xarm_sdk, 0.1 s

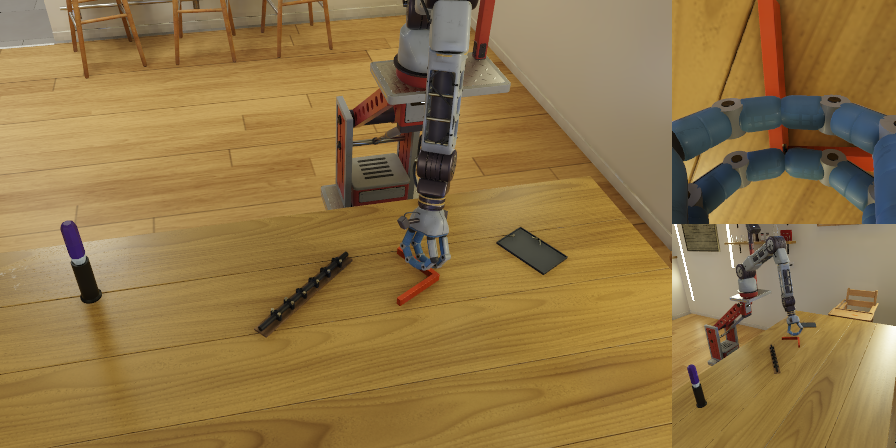R 756 -167 51, 33 -15 -93, -88 -42 -24, 0, tips 18 -6 129, 18 4 129, -18 7 130, -18 -7 130. Base. Camera 1802 -615 1125, -75 17 -64, 22 98 1
arm.set_servo_cartesian([756.5, -167.3, 51.0, -165.6, -15.8, -68.3])
arm.set_gripper_position(0)
arm.move_thumb(18.4, -6.0, 128.9)
arm.move_index(18.4, 4.4, 128.8)
arm.move_middle(-18.4, 7.0, 130.3)
arm.move_ring(-18.4, -6.8, 130.3)
base.move(0.0, 0.0, 0.0)

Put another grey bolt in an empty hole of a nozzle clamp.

arm.set_servo_cartesian([753.1, -190.9, 51.8, -166.1, -12.6, -72.7])
arm.set_gripper_position(4)
arm.move_thumb(18.4, 3.0, 122.7)
arm.move_index(18.4, -9.8, 118.3)
arm.move_middle(-18.4, -9.9, 118.8)
arm.move_ring(-18.4, 10.0, 118.8)
base.move(0.0, -0.2, 0.0)
